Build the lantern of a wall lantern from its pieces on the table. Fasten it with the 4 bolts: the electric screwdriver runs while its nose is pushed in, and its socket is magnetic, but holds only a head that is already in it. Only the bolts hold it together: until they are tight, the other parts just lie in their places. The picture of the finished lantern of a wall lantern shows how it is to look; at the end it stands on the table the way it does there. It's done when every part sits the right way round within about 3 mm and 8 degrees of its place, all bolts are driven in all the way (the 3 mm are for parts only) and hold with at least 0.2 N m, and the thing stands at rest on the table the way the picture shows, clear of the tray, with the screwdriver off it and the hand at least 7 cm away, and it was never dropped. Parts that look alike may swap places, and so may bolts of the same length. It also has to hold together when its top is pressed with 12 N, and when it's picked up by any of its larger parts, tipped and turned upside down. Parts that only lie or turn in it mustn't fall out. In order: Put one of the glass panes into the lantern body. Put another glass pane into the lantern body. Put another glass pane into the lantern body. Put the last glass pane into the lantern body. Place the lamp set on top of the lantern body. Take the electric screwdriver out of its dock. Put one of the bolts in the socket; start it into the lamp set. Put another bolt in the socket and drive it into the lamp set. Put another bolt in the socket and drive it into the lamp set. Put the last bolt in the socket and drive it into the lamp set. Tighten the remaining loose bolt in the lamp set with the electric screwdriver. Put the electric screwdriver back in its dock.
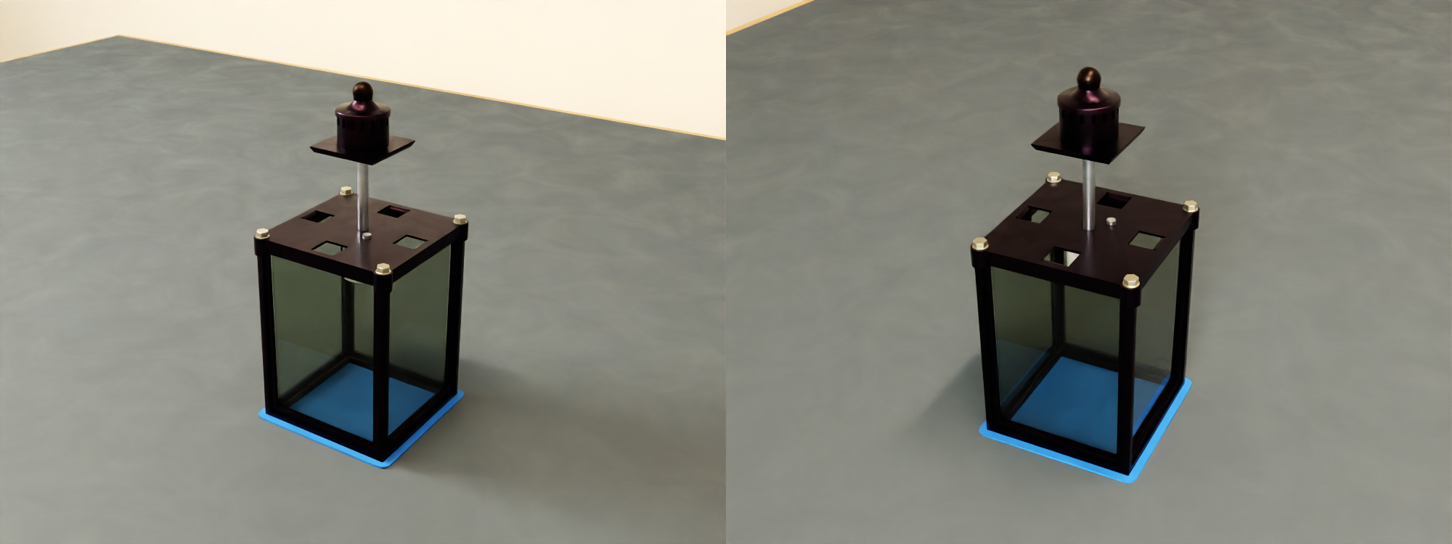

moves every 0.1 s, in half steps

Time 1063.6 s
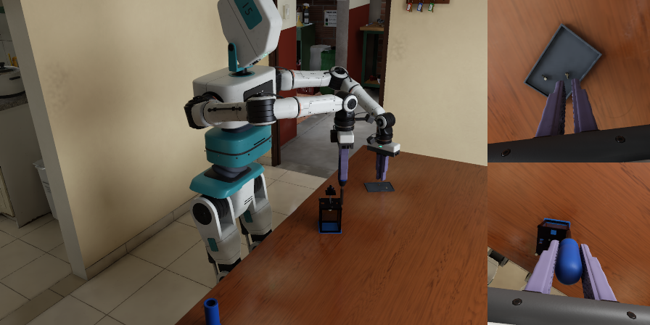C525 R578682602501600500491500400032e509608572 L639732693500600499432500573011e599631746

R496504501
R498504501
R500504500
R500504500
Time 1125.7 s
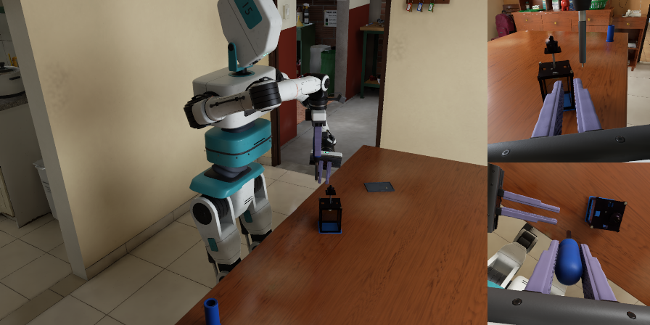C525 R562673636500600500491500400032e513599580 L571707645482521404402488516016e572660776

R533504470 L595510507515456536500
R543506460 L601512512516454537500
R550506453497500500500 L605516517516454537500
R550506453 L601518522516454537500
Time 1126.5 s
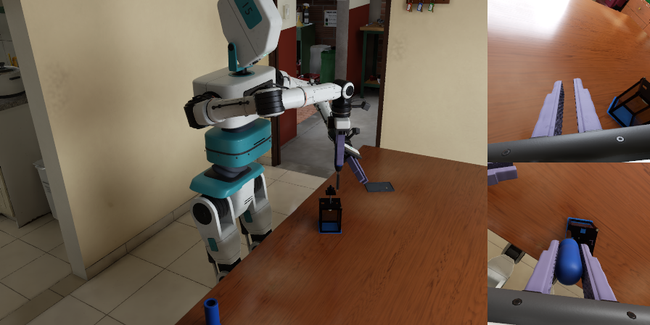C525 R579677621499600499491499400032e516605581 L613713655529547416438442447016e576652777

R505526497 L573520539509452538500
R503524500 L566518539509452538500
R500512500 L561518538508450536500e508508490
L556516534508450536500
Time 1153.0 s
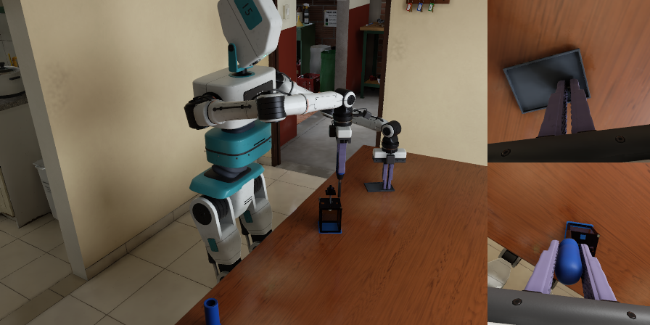C525 R580684620500600499491499400032e517609581 L644738684500600501599500487007e592662737

L501500504
L500502510
L500502514
L500502514500500500505
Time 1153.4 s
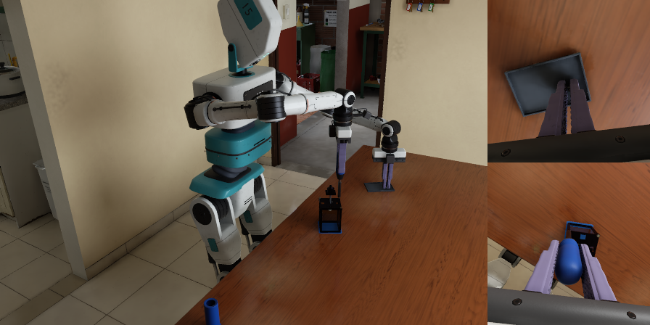C525 R580684620500600499491499400032e517609581 L644738686500600501599500487006e591662739

L499502508
hold
hold
hold
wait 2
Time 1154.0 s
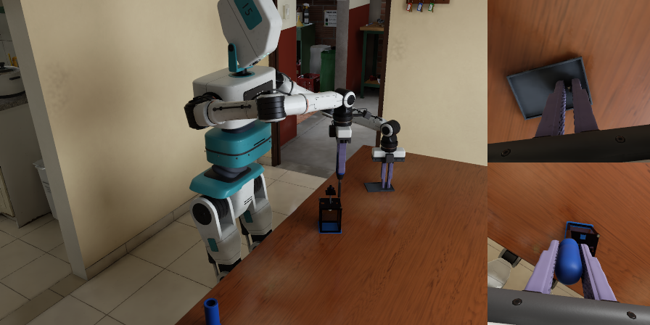C525 R580684620500600499491499400032e517609581 L644738687500600501599500487011e591662740

L499500496
L499498488
L500498483
L499498481
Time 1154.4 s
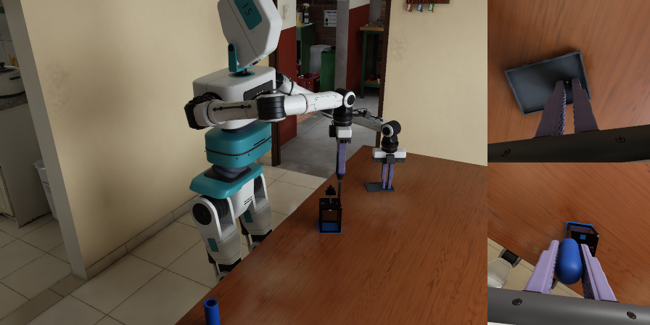C525 R580684620500600499491499400032e517609581 L644738684500600501599500487011e592662738

hold
L498500497
L500500500
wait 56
L498502501
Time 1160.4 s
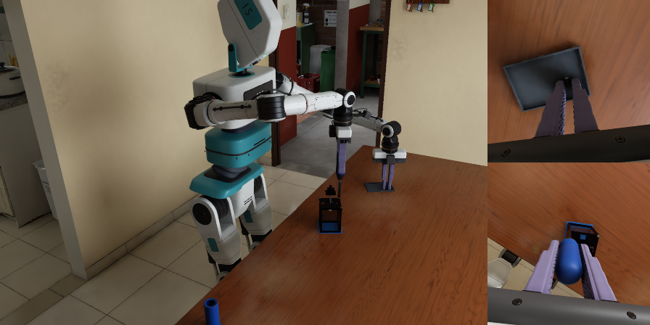C525 R580684620500600499491499400032e517609581 L644738683500600501599500487011e592662737

L498504501500498500496
hold
L500502500500498500496
hold
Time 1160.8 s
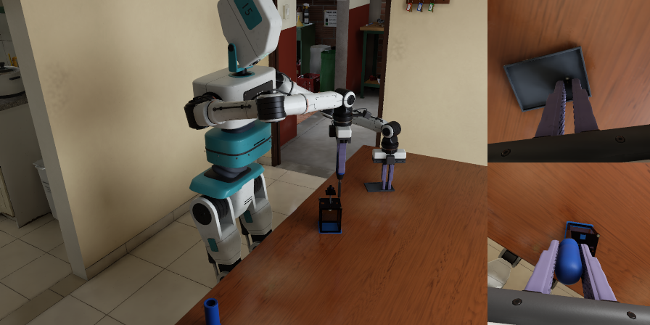C525 R580684620500600499491499400032e517609581 L643738683500600501599500489005e592662737

hold
L498502501500500500497
hold
hold
hold
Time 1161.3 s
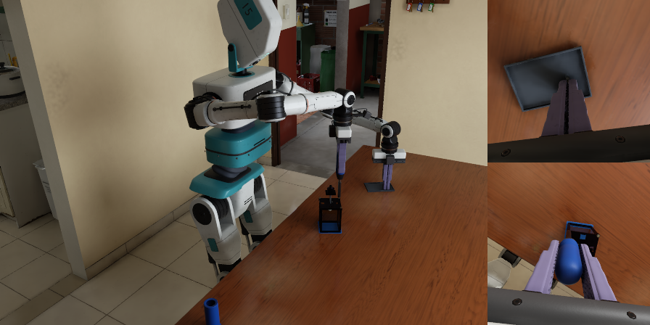C525 R580684620500600499491499400032e517609581 L643738683500600501599500489002e592663737

hold
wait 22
R500500500 L501498502
R500504500 L503490500
R499506498 L502476499
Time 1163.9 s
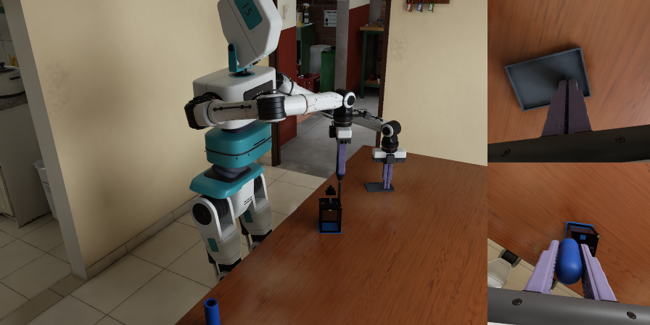C525 R580685620500600499491499400032e517609581 L643736684500600501599501489002e592662737

R499506498 L502464499
R499508498 L497460495498496501500
R499512498500500500500 L488456489495486503500
R499514498 L475462481489472505500
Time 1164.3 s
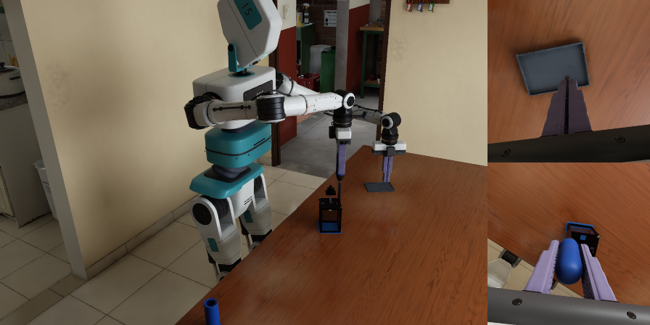C525 R580685620500600499491499400032e517610581 L642727682499600498600501496002e592660739

R499514498 L463478472484460509500
L457490466480452514500
R500512500 L458492464480446517500
L456490465481446518500
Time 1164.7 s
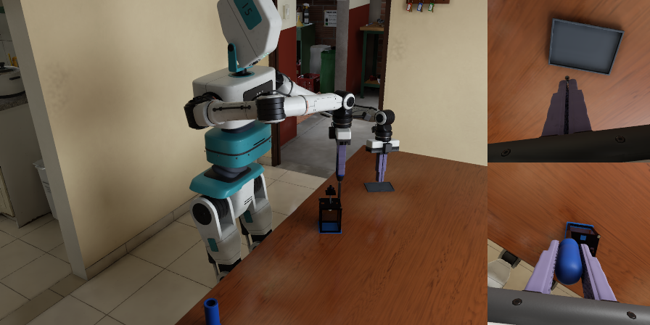C525 R580686620500600499491499400032e517610581 L632724675493598482594513533002e590663745

L453490464480446521500e484512526
L453488464482448523500
L455488463483448524500
L455488463483448529500
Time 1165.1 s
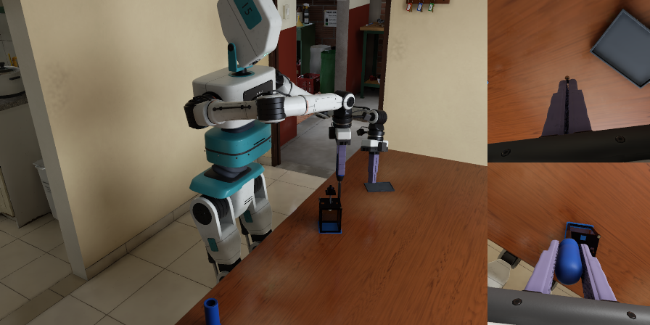C525 R580686620500600499491499400032e517610581 L621722667488593465570534563002e586666750

L455488463483450531500
R499512498 L456488465484452533500
L456488465487452534500
L455488463486454536500
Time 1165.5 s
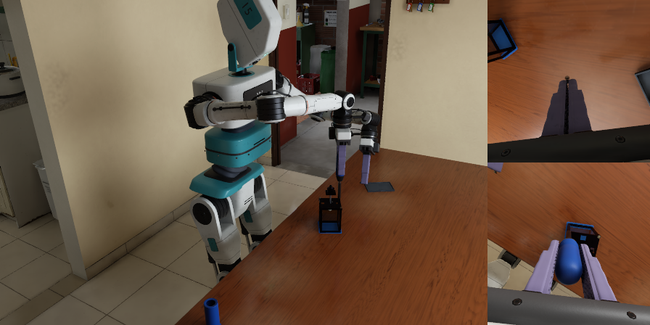C525 R580686620500600499491499400032e517610581 L611719659482584449531554578002e581671753

R500512497 L453488464487456538500
L453488464489456540500
L456488465487458541500
L456488465488460542500
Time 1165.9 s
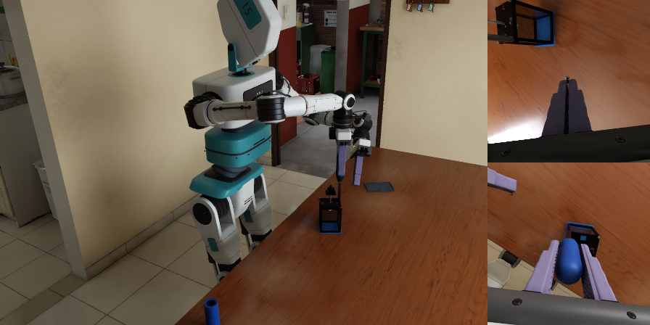C525 R580686620500600500491500400032e517610581 L601716651477572434487565575002e575676756

R499512498 L456486465490462546500
L454486466490464548500
L454486466490466548500
L454486466491468550500
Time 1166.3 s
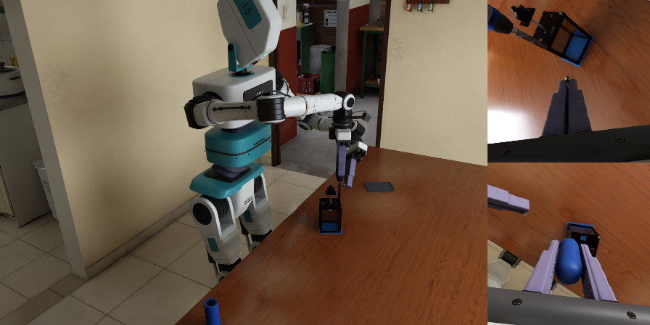C525 R580686620500600499491499400032e517610581 L591713644473558423445557561002e568681757

L454484466492470552500
L453486467492472552500
R500510500 L454486466493474553500
L457486466493476553500
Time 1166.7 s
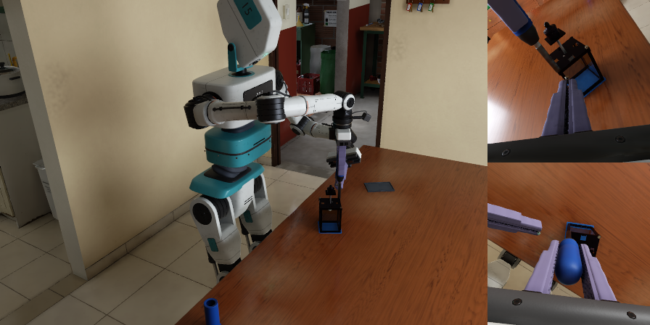C525 R580686620500600499491499400032e517610581 L580709636471541414415531544002e560687756

L458486468495478552500
L461488469494484548500
L467490467495488538500
R502510499 L474498462497492524500
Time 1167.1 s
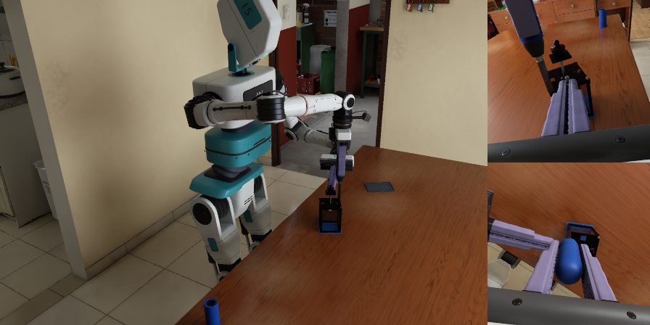C525 R580686620500600499491499400032e517610581 L572707629470528409405503532002e553692753

L479502459498496511500
L485506457
L488508462
L493506476
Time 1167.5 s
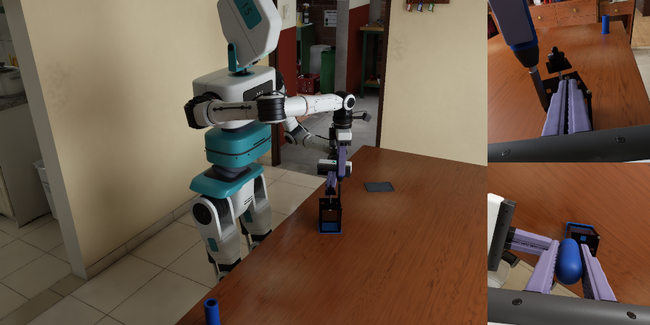C525 R580686620500600499492499400032e517610581 L569708620470527408405500531002e552695746

L499502491
hold
hold
hold
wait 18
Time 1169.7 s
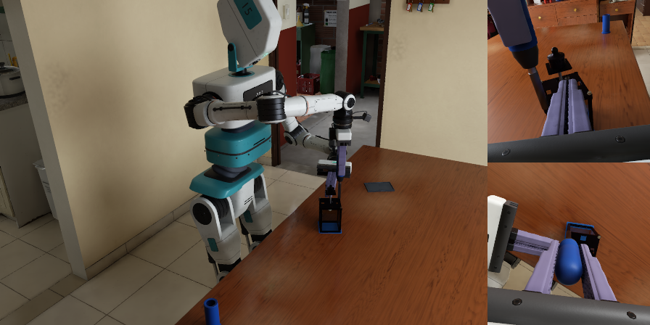C525 R580686620500600499491499400032e517610581 L569708620470527408405500531002e552695746

hold
hold
hold
hold
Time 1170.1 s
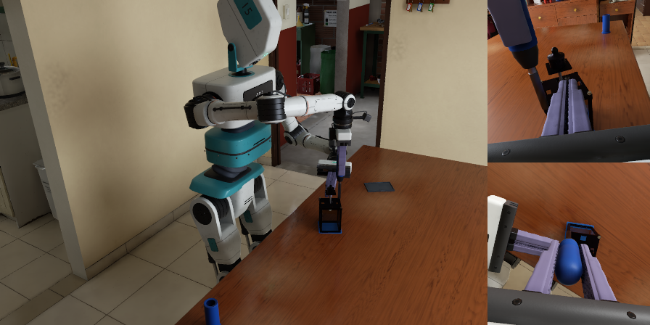C525 R580686620500600499491499400032e517610581 L569708620470527408405500531002e552695746

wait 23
R500506500 L500504500
R500502500 L500506500
R500498500 L502508499501500502500
R500498500 L502510499
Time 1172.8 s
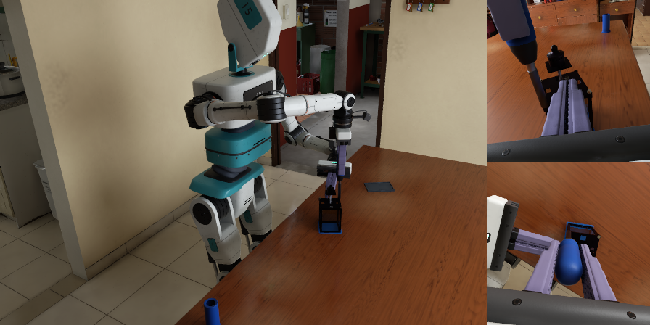C525 R580686620500600499491499400032e517610581 L569709620470527409405500531002e552695745

R500494500
R499488498
R500482500 L501504502
R500478500
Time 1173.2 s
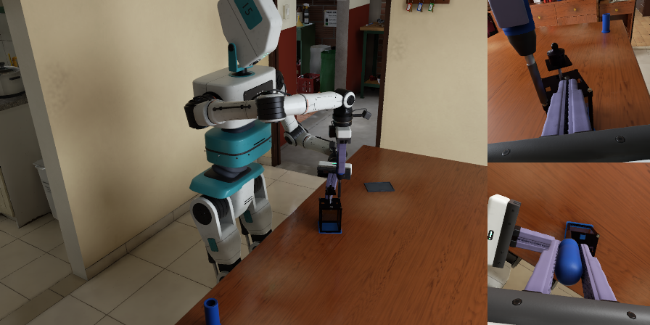C525 R580684620500600499491499400032e517609581 L569710620470527409405500531002e552695745

R500480500
R502480499 L501504502502500499500
R500476500498500497500 L501496502
R498470504495500493500 L501486504
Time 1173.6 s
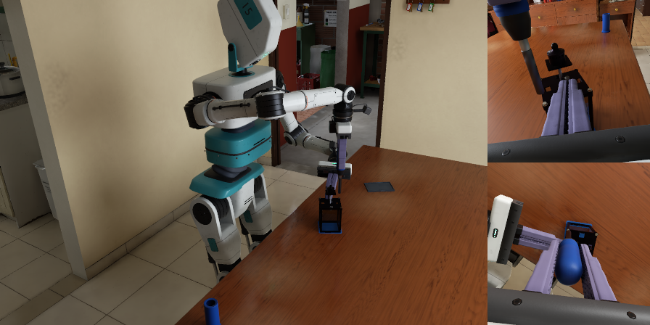C525 R580679620501600499491499400032e516606581 L569709620470527409405500531002e552695745

R490464510493500490500 L503482515
R480458517493500490500 L509490530
R465456527495502493500e482458498 L502498545498500501500
R449460538 L486500554494500502500
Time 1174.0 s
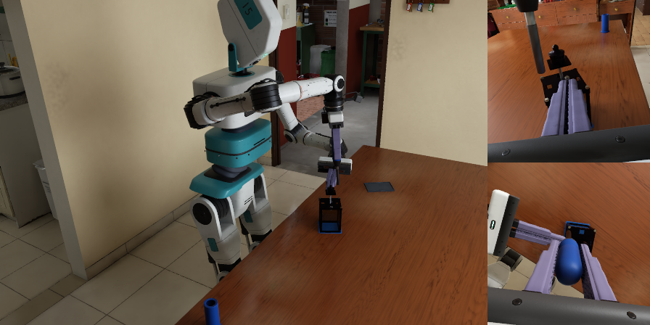C525 R576671624508600494490495401032e513599580 L570707626470527409405500531002e551693751

R437470546502500503500 L470500555492500503500
R437482549506500508500 L457500550491502504500
R442494546506500513500 L457500540491502504500
R451500542508498511500 L466500528492500503500
